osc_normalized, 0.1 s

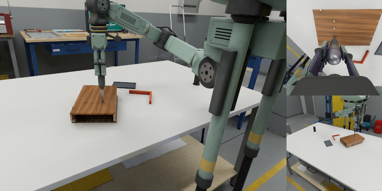R 580 288 219, -1 -1 -100, 88 -48 0, 33. Base. Camera -174 598 460, 75 -53 -40, -56 -83 5

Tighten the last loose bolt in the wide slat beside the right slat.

[0.000, 0.000, 0.000, 0.000, 0.000, 0.000, 0.75, 0.000, 0.000, 0.000]
